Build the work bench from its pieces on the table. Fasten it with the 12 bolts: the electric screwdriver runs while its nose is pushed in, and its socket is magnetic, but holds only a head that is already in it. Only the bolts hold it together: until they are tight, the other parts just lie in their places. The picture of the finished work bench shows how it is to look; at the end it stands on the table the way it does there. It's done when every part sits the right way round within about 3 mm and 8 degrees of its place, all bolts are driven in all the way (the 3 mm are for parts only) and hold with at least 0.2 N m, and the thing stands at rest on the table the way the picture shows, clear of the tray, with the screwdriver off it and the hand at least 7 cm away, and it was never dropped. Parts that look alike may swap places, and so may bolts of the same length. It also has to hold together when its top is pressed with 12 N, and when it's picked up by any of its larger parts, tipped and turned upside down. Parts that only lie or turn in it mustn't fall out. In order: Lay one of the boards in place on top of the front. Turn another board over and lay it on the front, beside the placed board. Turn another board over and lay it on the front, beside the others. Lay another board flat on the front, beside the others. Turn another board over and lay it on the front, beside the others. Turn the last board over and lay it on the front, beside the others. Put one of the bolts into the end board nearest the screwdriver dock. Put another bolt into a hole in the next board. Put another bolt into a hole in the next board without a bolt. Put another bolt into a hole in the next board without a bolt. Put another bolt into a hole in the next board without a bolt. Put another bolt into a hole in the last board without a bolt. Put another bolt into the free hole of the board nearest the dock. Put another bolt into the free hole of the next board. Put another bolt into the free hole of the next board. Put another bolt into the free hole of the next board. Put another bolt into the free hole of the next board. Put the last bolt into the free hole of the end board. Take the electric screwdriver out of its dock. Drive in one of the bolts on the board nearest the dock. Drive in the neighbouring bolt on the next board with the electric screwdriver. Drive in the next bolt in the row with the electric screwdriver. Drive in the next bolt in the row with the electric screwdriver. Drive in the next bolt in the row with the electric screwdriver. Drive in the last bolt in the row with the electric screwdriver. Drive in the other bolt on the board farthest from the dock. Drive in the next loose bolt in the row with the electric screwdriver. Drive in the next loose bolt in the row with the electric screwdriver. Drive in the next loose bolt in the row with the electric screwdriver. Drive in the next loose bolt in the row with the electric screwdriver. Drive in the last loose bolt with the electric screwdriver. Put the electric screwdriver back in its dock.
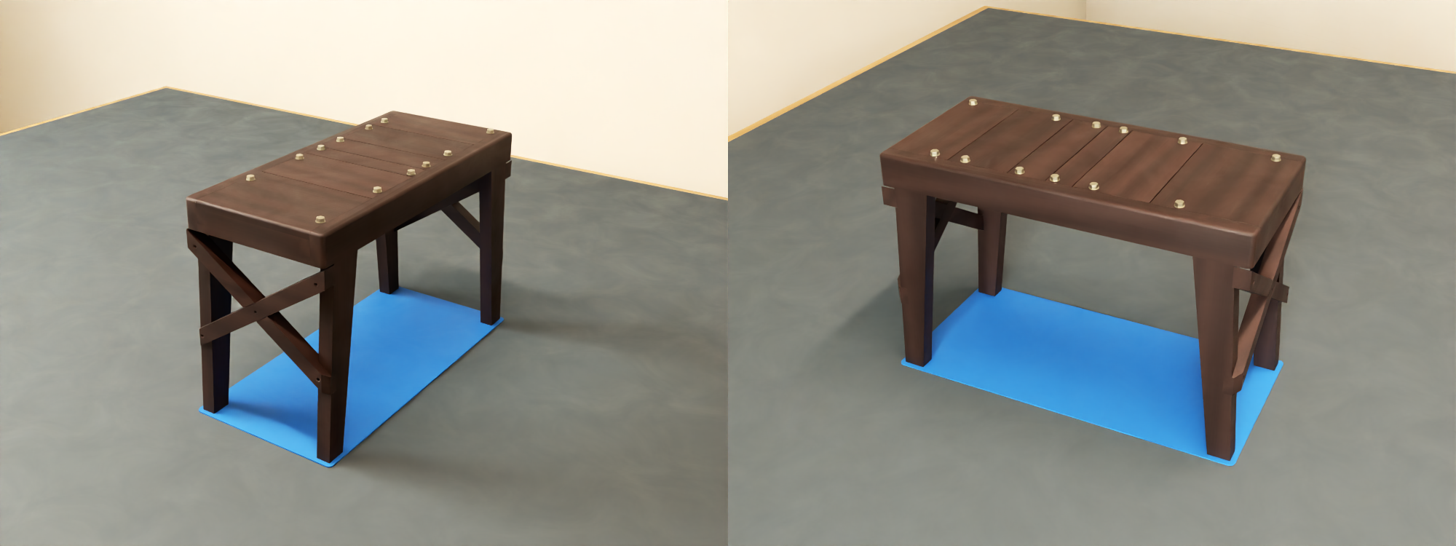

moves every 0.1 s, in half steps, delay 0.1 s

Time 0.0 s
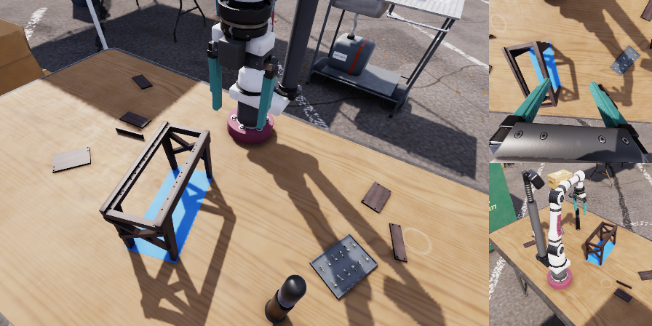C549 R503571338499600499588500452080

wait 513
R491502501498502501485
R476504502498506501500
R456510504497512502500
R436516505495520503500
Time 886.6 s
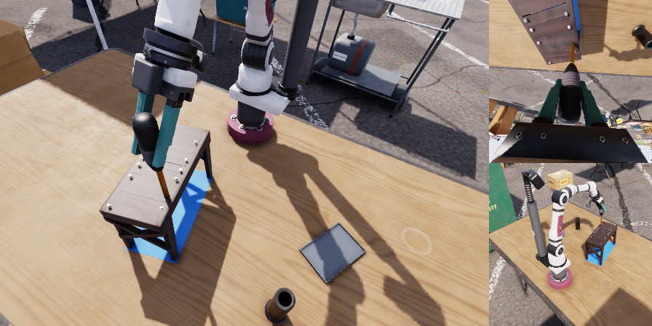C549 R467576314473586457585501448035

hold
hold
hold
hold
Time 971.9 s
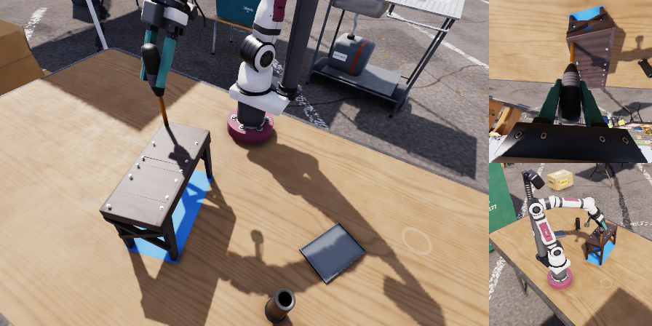C549 R456576368472586457585501448035

hold
hold
R500506500
R500508500
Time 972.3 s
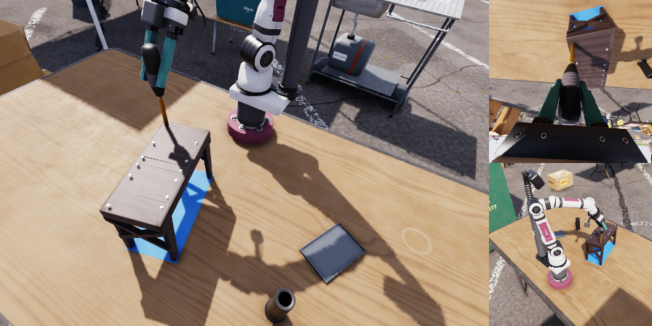C549 R456576368473586457586501449035

hold
hold
R500508500
hold
hold
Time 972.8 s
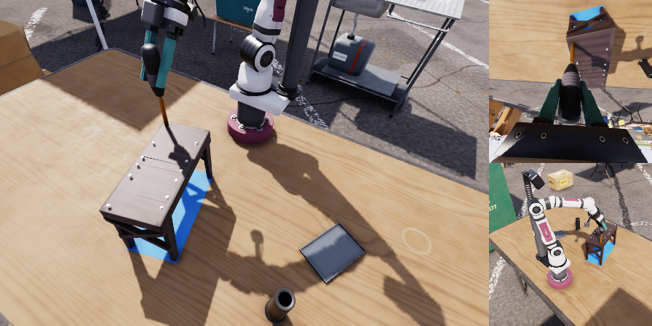C549 R456576368472586457585501448035

hold
R500510500
hold
hold
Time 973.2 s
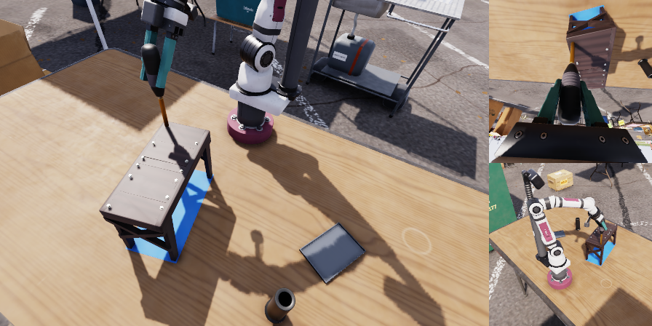C549 R456576368473586457585501448035

hold
hold
hold
hold
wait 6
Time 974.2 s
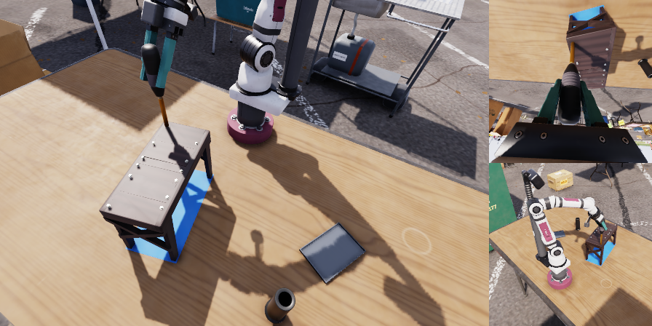C549 R456576368473586457585501448035

hold
hold
hold
hold
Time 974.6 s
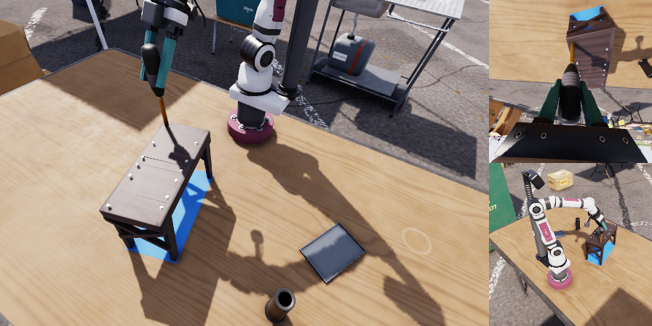C549 R456576368473586457585501448035

hold
R500508500
R500504500
R502500499
R502496499
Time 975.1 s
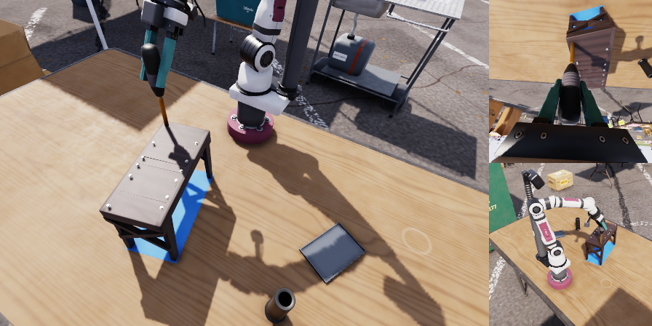C549 R456576368473586457585501448035

R500494500
R501494502
R501488502
R499482498
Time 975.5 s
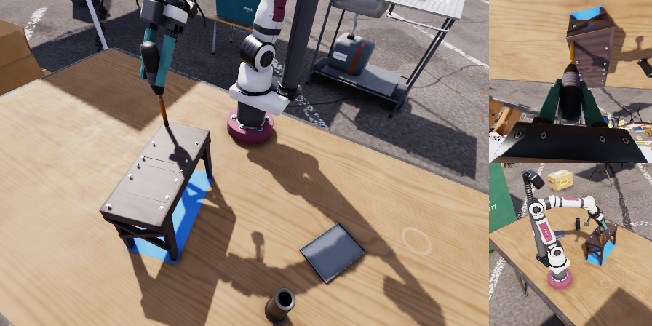C549 R456575368472586457585501448035

R496484481
R493488463
R486492443
R484496431
